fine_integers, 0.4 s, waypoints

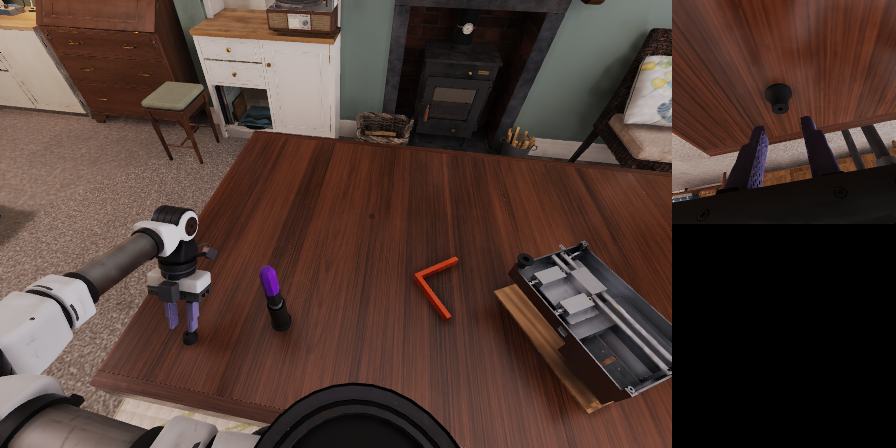R 475 383 62, -51 0 -86, -1 -100 1, 34. Base. Head 10 48. Camera 248 13 698, 66 11 -74, 17 -99 0
47546,38259,6248,30283,-119,-8214,3423,0,0,0,1686,8389

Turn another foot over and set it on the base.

47698,38329,4213,29110,-206,-11837,3423,-8,-6,-1,1684,8389
